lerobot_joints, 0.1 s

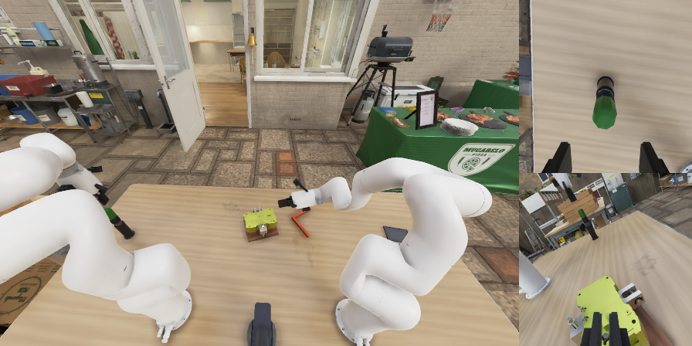R joints -29 22 33 131 74 69 -120, 466 -86 150, -9 96 -25, 90 -3 -43, 6. L joints -22 -6 -28 114 -3 71 -42, 339 683 281, 0 1 -100, 12 -99 -1, 60. Camera -76 4 816, 75 4 -66, 5 -100 0
{"right_j1.pos": -28.7, "right_j2.pos": 22.0, "right_j3.pos": 33.4, "right_j4.pos": 130.8, "right_j5.pos": 74.0, "right_j6.pos": 68.6, "right_j7.pos": -120.4, "right_grip.pos": 7, "left_j1.pos": -22.4, "left_j2.pos": -6.0, "left_j3.pos": -27.6, "left_j4.pos": 114.0, "left_j5.pos": -3.2, "left_j6.pos": 71.1, "left_j7.pos": -42.1, "left_grip.pos": 67}

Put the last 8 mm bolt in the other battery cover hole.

{"right_j1.pos": -26.9, "right_j2.pos": 27.0, "right_j3.pos": 35.9, "right_j4.pos": 129.2, "right_j5.pos": 79.1, "right_j6.pos": 66.7, "right_j7.pos": -139.5, "right_grip.pos": 0, "left_j1.pos": -22.4, "left_j2.pos": -6.0, "left_j3.pos": -27.7, "left_j4.pos": 114.0, "left_j5.pos": -3.2, "left_j6.pos": 71.1, "left_j7.pos": -42.1, "left_grip.pos": 67}
